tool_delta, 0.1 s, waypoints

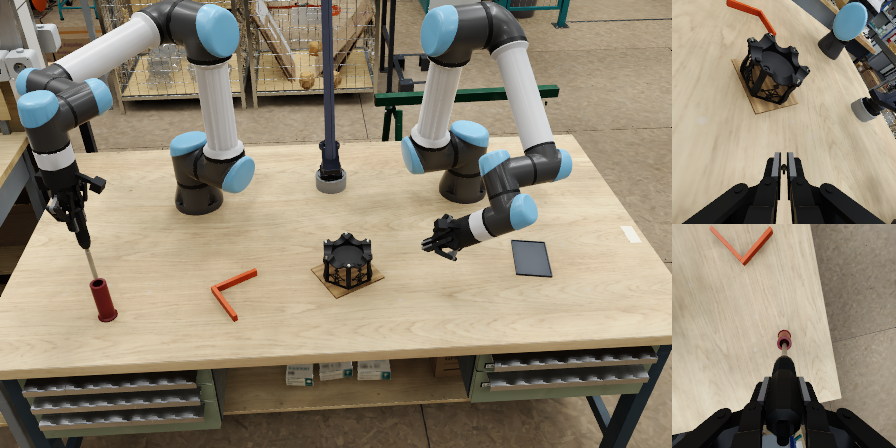R -593 857 1140, 1 100 0, -18 0 -98, 28. L 239 1058 1283, -68 64 35, -1 -49 87, 6. Camera 1168, -1 61 79, 100 1 0

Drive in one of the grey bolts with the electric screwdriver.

R500500497500500501486 L565493536488525539498
